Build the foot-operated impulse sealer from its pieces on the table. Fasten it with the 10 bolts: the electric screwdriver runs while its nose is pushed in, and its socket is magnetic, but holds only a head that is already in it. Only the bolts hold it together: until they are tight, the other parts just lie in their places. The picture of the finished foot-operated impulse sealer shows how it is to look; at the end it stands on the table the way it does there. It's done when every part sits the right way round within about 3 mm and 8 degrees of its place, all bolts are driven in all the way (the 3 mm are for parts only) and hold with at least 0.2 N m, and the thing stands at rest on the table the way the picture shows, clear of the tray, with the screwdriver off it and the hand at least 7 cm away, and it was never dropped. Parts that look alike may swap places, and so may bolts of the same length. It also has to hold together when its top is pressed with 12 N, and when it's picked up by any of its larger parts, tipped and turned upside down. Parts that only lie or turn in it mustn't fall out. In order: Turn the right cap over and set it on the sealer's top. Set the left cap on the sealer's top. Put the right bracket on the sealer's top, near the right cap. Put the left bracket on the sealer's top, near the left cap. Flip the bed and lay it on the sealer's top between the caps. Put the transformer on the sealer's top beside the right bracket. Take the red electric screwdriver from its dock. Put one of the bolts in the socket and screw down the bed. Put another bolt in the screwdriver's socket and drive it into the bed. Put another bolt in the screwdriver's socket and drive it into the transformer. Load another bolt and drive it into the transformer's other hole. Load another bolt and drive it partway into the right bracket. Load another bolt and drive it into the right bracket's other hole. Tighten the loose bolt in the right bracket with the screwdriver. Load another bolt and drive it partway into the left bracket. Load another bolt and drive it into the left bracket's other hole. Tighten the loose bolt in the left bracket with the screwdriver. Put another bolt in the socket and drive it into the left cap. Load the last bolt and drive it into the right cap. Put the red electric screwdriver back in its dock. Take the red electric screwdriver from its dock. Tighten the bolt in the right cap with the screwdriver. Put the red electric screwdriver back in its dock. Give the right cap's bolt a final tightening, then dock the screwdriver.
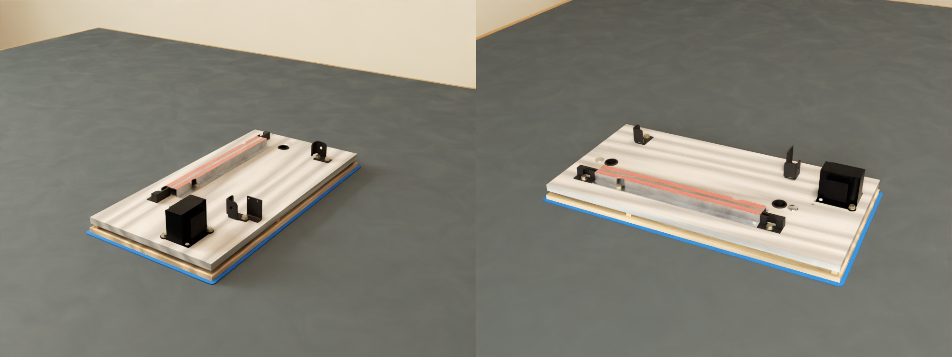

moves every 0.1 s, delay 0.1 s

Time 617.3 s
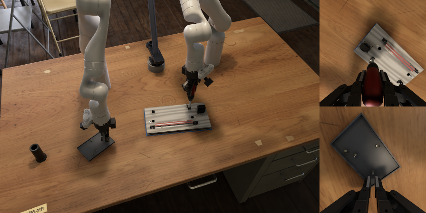C551 R438770427497600502489498599008e445619461 L533741470502600497432499427032e521621539

hold
hold
hold
hold
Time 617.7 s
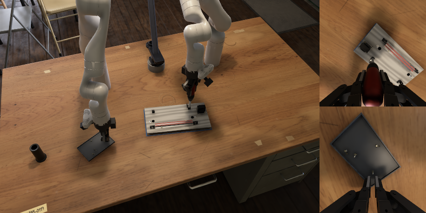C551 R438770427497600502489498599008e445619461 L533741470502600497432499427032e521621539

hold
hold
hold
hold
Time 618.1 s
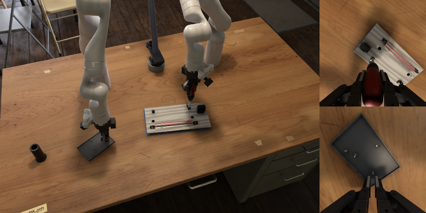C551 R438770427497600502489498599008e445619461 L533741470502600497432499427032e521621539

hold
hold
hold
hold
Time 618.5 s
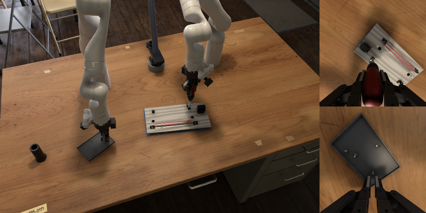C551 R438770427497600502489498599008e445619461 L533741470502600497432499427032e521621539

hold
hold
hold
hold
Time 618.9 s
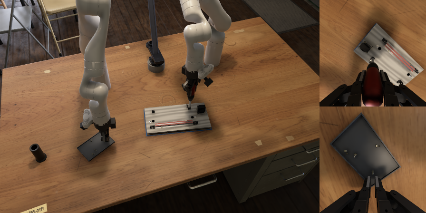C551 R438770427497600502489498599008e445619461 L533741470502600497432499427032e521621539

hold
hold
hold
hold
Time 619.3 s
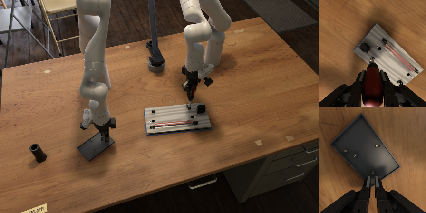C551 R438770427497600502489498599008e445619461 L533741470502600497432499427032e521621539

L500503500
L500500500
L500496501
L500492501
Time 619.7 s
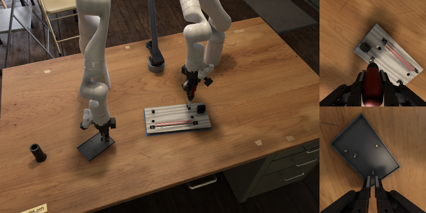C551 R438770427497600502489498599008e445619461 L533741470502600497432499427032e521621539

L499490503
L498488505
L498494507
L499500507
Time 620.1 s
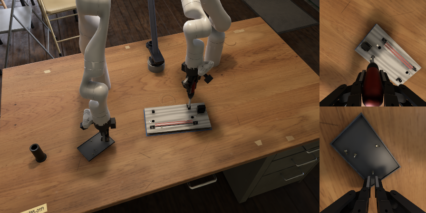C551 R438770427497600502489498599008e445619461 L533737472502600496432499427032e523619542

L500503505
L501504502
L501504501
L501504500
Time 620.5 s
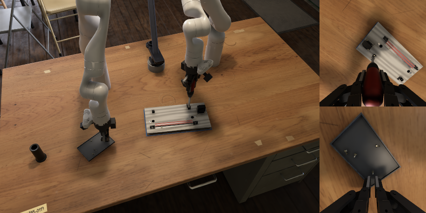C551 R438770427497600502489498599008e445619461 L533738474502600496432499427032e523619543

L500504500
L500505500
L500507500
L500507500
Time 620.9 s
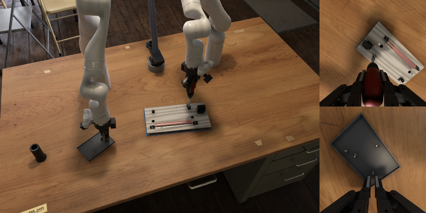C551 R438770427497600502489498599008e445619461 L533740474502600496432499427032e523619542

L500506500
hold
hold
L500505500
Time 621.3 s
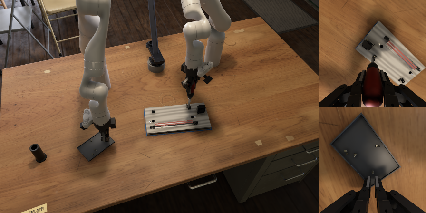C551 R438770427497600502489498599008e445619461 L533741474502600497432499426032e523620542

hold
hold
hold
hold
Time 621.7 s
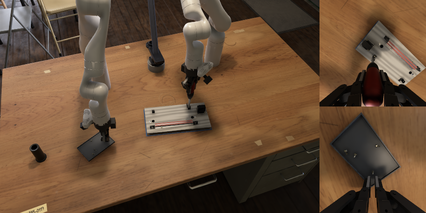C551 R438770427497600502489498599008e445619461 L533741474502600497432499426032e523620541

L500505501
hold
L500505501
hold
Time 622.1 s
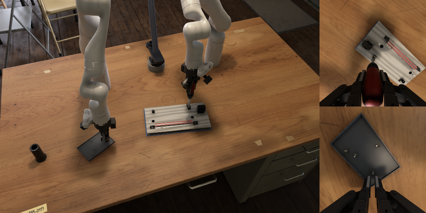C551 R438770427497600502489498599008e445619461 L533741474502600496432499426032e523620542

hold
L499505501
hold
hold
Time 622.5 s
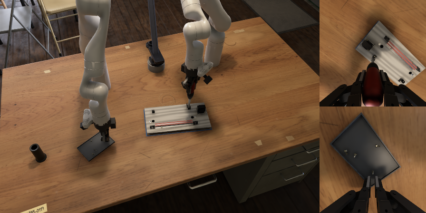C551 R438770427497600502489498599008e445619461 L533741474502600496432499426032e523620542

hold
hold
hold
hold
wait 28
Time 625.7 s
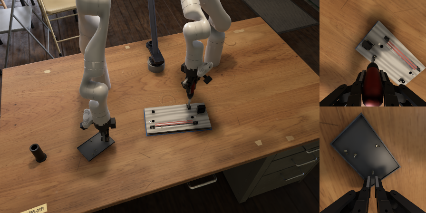C551 R438770427497600502489498599008e445619461 L533741474502600496432499426032e523620542

hold
hold
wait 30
R500501500 L500504500
R499503500 L500502500
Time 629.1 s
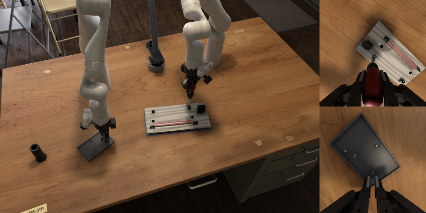C551 R438770427497600502489498599008e445619461 L533741474502600496432499426032e523620542

R499506501 L499499500
R500507501 L499496501
R500507500 L500493501
R500506499 L500489500e501498505
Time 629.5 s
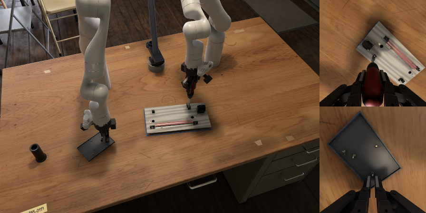C551 R438772427497600502489498599008e445620459 L533740474503600496432499427032e523619542

R500504500 L500486499
R501502500500500500492 L500487500
L500490501
R500501499 L499492500
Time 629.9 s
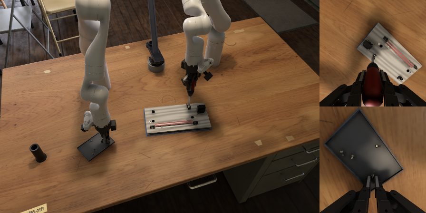C551 R438774427497600502490498599005e445621457 L533736474503600496432499427032e524618545

L499496500
hold
hold
hold
L500499500
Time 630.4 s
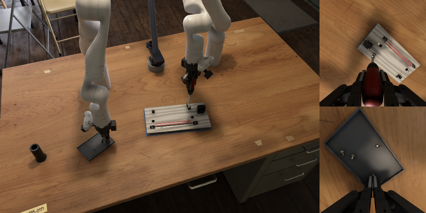C551 R438774427497600502490498599002e445621457 L533734474502600496432499427032e525617545

hold
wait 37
R500500500 L500497500500501500500
R500498500 L499491499
R500495500500499500500 L496484496500503500500
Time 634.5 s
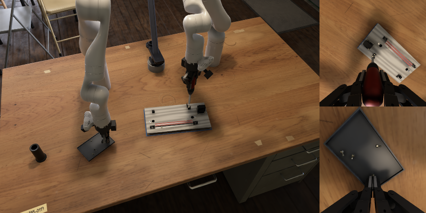C551 R438774427497600502490498599002e445621457 L533733474502600496432499427032e525617545

R500491500500497499500 L492476493500505500500
R501489500501494498500 L487470487500506500500
R502488501502490496500 L481468481500507500500
R504487502503486495500 L477471476501508500500
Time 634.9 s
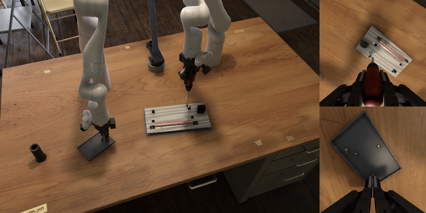C551 R438770427499600502483498598002e444619459 L529722470502600495427498432032e527616547

R506488501503484495500 L475477473501509500500e488512480
R509489501502483494500 L474485472500508500500
R509490502502482493500 L476493474500507500500
R510491502502482493500 L480499478500505500500
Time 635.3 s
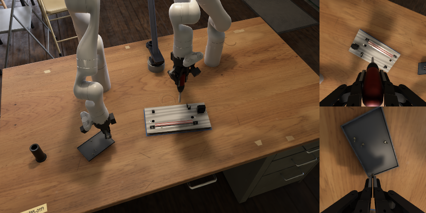C551 R441765428506600506459497591002e437617461 L518714459502600496419500442032e523620539

R512493503502483493500 L485502482499504501500
R513494503501483493500 L488503487499503501500
R512494503501483492500 L494502491
R512494503500483492500 L497501495500501500500
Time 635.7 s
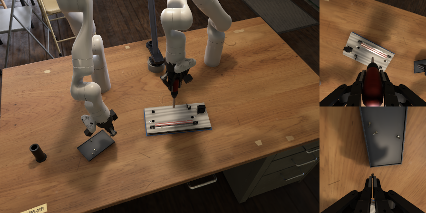C551 R446762428514598511437501577002e431616461 L512715453502600496416499446032e520625532

R513495504500483492500 L499500498
R514496503500483492500
R513497503500483491500
R513498503499483491500
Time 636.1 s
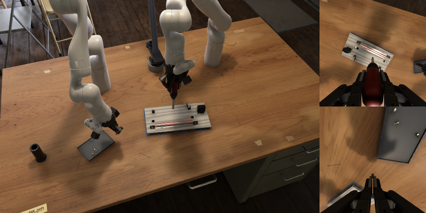C551 R451760430522596515419509559002e426617459 L511715452502600496415500447032e519626530

R513497503498484491500
R513497504498484491500
R513497504498484490500
R513498504498484490500
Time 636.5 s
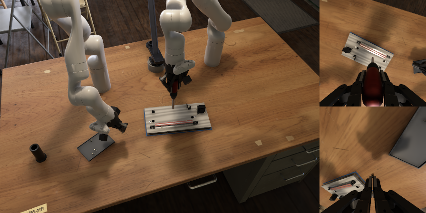C551 R457759431530594519409521536002e420618457 L511715452502600496415499447032e519626531

R513498503498484490500
R513497504497484490500
R514497505497484490500
R514498505496485490500
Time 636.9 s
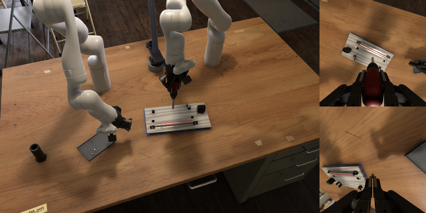C551 R462758432538590523407536513002e415621453 L511715452502600496415499447032e519626531

R513498504496485489500e482510489
R512498503496485489500
R513498503496486489500
R513499506496486489500
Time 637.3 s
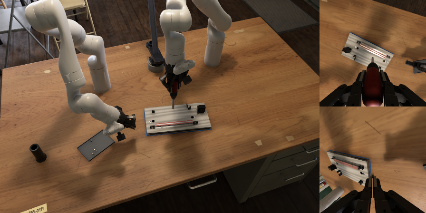C551 R468757434545585527414549489002e408624449 L511715452502600496415499447032e519626531

R513498505495486488500
R513498504494486488500
R513499503494486488500
R513499504494487488500
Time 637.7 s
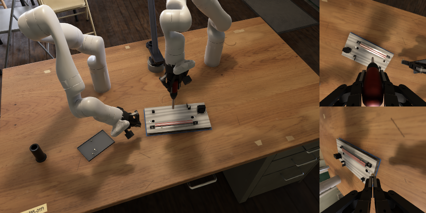C551 R474756436553579531428561467002e402629445 L511715452502600496415499447032e519626531

R514499504494487488500
R514499504494487488500
R513499504494488487500
R513500504493488487500
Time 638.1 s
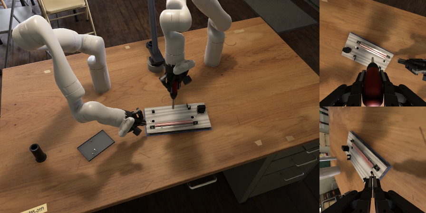C551 R481756437560572535448568449002e397636440 L511715452502600496415499447032e519626531

R514500504492488487500
R514499504493489487500
R514499504493489487500
R513499504492489487500
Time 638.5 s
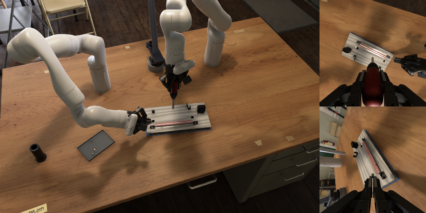C551 R487756439566564538471569434002e390644435 L511715452502600496415499447032e519626531

R513500504492489487500
R513500505492490486500
R514500505491490486500
R513500504491491486500
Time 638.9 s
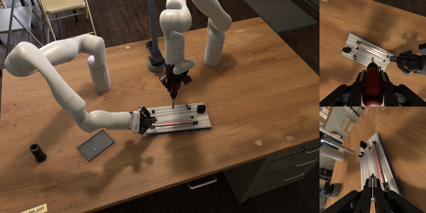C551 R493756440572556542496563422002e385655430 L511715452502600496415499447032e519626531

R514500504491491487500
R514500504491491486500
R514500505491491486500
R513500505491492486500
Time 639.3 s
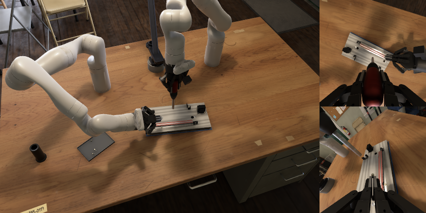C551 R499755442576547545519550415002e381667426 L511715452502600496415499447032e519626531

R513500505490493486500
R513500505490493486500
R513501506490493486500
R513501506490494485500
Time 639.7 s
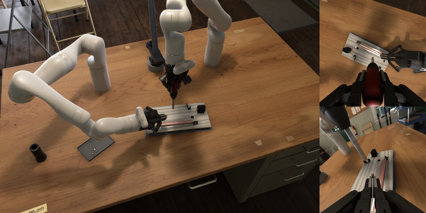C551 R505755444579538547537530412002e378680422 L511715452502600496415499447032e519626531

R513501506490494485500
R512501506490495486500
R511501506491495488500
R509501505493496490500
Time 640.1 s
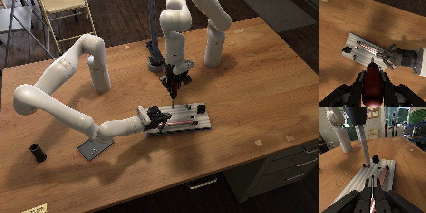C551 R511755447582528549549508413002e376695420 L511715452502600496415499447032e519626531

R507500503495497493500
R504500502497498496500
hold
hold
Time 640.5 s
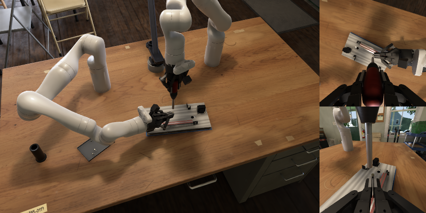C551 R513755448583525551553497415002e376703420 L511715452502600496415499447032e519626531

R500500501
hold
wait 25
L500502499
L501505497
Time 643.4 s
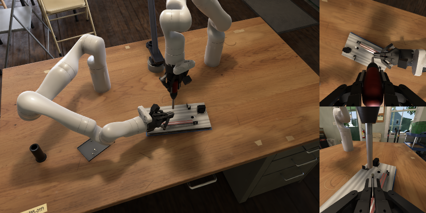C551 R513755448583525551553497415002e376703420 L511715452502600496415499447032e519626531

L502508497
L502508497
L500506498
L500504499
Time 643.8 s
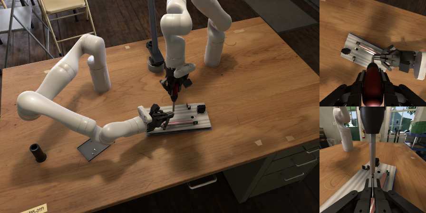C551 R513755448583525551553497415002e376703420 L512719450502600496415499447032e519627529

hold
L501501500
hold
L501500501
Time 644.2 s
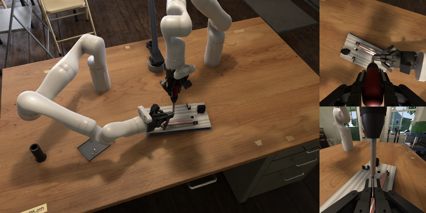C551 R513755448583525551553497415002e376703420 L512720450502600496415499447032e519627529

L500500501
L499500501500500500500
L498500500
L499500499
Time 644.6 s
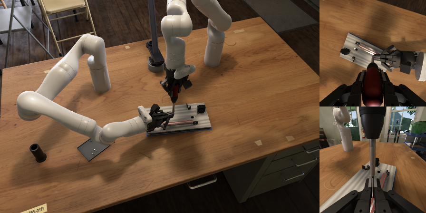C551 R513755448583525551553497415002e376703419 L512720451502600496415499447032e519627529

L500500498
L502500499
R500499500500500499500 L502500500
L502500501499499500500
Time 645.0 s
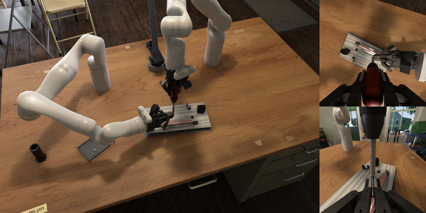C551 R513755448583525550553497415002e376703420 L512720450501600496415499447032e519627529

L501500501500495500500
L500500501500490499500
L500501500500486499500e490507500
L499501500500483499500
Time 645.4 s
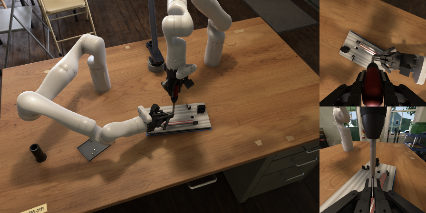C551 R513755448583524550553497415002e376703420 L512720450501600496421498438032e519627529

L500500499500481499500
L500500500500481499500
L500499499500481500500
L500499500500481500500
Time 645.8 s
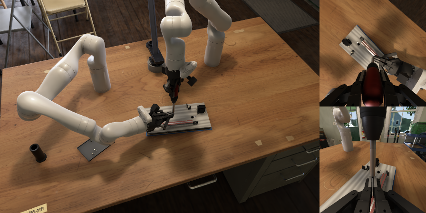C551 R513755448583524550553497415002e376703420 L512720449503600496441499419032e515630529

L500499500500481500500
L500499500500481499500
L500499500500481499500e491508500
L500499500500481500500
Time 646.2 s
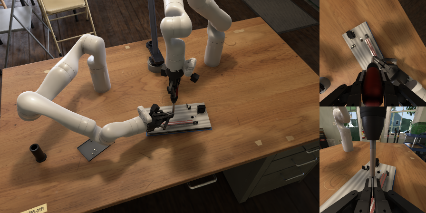C551 R513755448583524550553497415002e376703420 L512720448504600497467499406032e513632529

L500499500500481500500
L500499500500481500500
L500499501500481499500
L500499501500481499500
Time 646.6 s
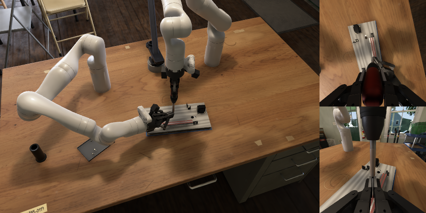C551 R513755448583524550553497415002e376703420 L512720448504600498495499400032e510634528

L500499500500482499500
L501499500500482500500e493508498
L500499500500481500500
L500499500500483500500
